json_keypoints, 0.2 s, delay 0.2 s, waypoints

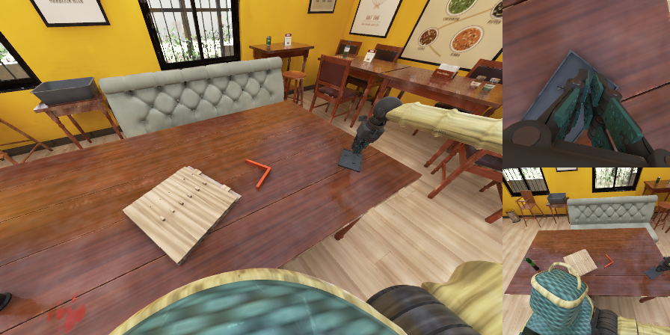R 680 -656 51, 23 -8 -97, -35 -94 -1, 6. Base. Camera 131 -19 550, 71 -14 -69, -20 -98 0
{"arm": {"points": [651.6, -646.4, 167.4, 684.2, -643.5, 51.2, 675.2, -668.1, 51.0]}, "base": [0.0, 0.0, 0.000]}

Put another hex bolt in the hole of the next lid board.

{"arm": {"points": [650.4, -524.4, 197.6, 680.0, -519.5, 81.0, 676.1, -539.1, 80.8]}, "base": [0.2, 0.1, 0.000]}
